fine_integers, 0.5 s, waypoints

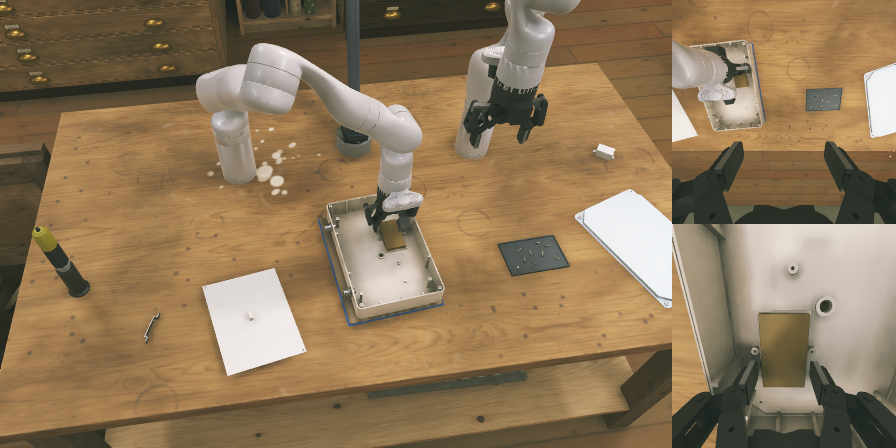R 330 36 45, 2 1 -100, 11 -99 0, 58. L 411 207 383, 0 0 -100, 0 100 0, 85. Camera 1148 -214 1131, -61 8 -79, 14 99 0
33026,3552,4457,-31317,-1656,-246,5801,41085,20671,38340,1,31397,-49,8539

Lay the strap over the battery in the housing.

33733,1430,11457,-31385,-1537,-122,1999,41090,20664,38342,4,31397,-49,8539
